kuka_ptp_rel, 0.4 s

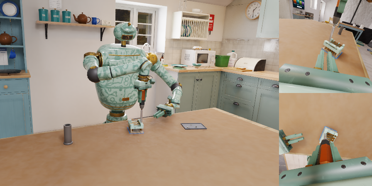R joints 89 19 -72 90 130 -133 98, 509 -67 200, -3 -1 -100, 33 -94 0, 29. L joints 36 43 -55 98 133 -31 103, 487 60 77, 31 -93 -21, -95 -32 0, 11. Torso joints 277. Base. Camera 1618 -724 549, -84 49 -23, 49 87 4

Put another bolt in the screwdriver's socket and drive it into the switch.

R: PTP_REL {A1 -0.85, A2 -0.07, A3 0.08, A4 -0.02, A5 -1.22, A6 0.44, A7 -0.45}
R: GRIP(19.0)
L: PTP_REL {A1 -0.02, A2 -0.05, A3 0.03, A4 -0.11, A5 0.05, A6 -0.08, A7 -0.03}
